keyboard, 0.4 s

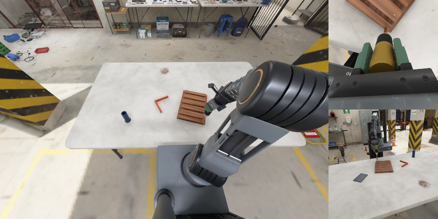R 284 557 382, -12 97 21, 87 0 50, 38. Base. Camera 773, 0 83 55, 100 0 0

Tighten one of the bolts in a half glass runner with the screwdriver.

> a1 f4 w1 x10
